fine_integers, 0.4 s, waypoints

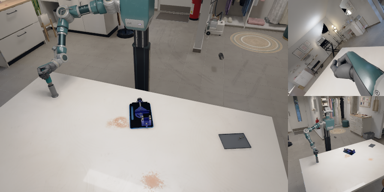R 614 -406 211, 81 58 -10, 59 -81 2, 0, tips 35 65 102, 21 41 64, 5 37 68, -9 31 65, -21 29 64. Base. Camera 1320 467 886, -71 -23 -66, -30 95 0
61434,-40580,21079,-19720,-6590,-17891,0,3491,6481,10167,2052,4114,6424,549,3669,6812,-870,3070,6527,-2079,2927,6426,0,0,0

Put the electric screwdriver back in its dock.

61442,-40564,20442,-19809,-6608,-17834,0,3470,6512,10142,1951,4778,5741,534,4322,5590,-1064,4279,5242,-2180,3930,4780,-11,4,2
